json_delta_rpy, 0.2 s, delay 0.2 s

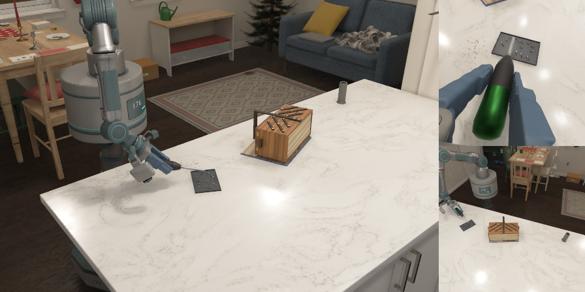R 449 -312 838, 51 44 -74, 54 -83 -12, 36. Base. Camera 1124 -1556 1674, -31 83 -47, 94 35 -1

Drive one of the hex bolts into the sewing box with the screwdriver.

{"arm": {"position": {"x": 16.0, "y": -0.2, "z": 13.0}, "rotation": {"roll": -0.9, "pitch": 7.5, "yaw": 3.9}, "grip": 0.00}}
